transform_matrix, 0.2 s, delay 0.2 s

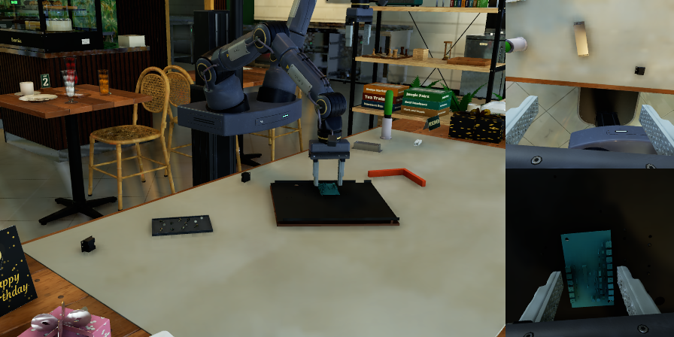R 634 -309 45, 1 1 -100, -72 -69 -2, 59. L 403 188 401, -1 -1 -100, 0 -100 1, 110. Base. Camera 1452 -1551 546, -64 71 -30, 74 67 1
right matrix: 0.691 -0.723 0.014 0.634 -0.723 -0.691 0.008 -0.309 0.004 -0.015 -1.000 0.045; gripper: 0.059
left matrix: 1.000 0.001 -0.005 0.403 0.001 -1.000 -0.008 0.188 -0.005 0.008 -1.000 0.401; gripper: 0.110
base: 0.000 0.000 0.000

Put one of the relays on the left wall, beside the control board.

right matrix: 0.691 -0.723 0.014 0.635 -0.723 -0.691 0.008 -0.310 0.004 -0.015 -1.000 0.062
